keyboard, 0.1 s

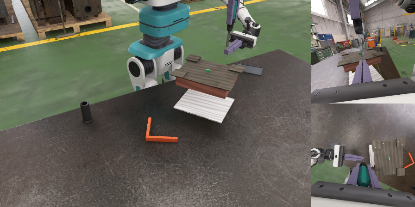R 344 434 1228, 2 100 -2, -69 0 -73, 27. L 352 590 1234, -69 14 -72, -72 0 69, 2. Base. Camera 802, 0 59 81, 100 0 0

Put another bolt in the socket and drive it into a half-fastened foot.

R> d1 f5 x27 L> x2
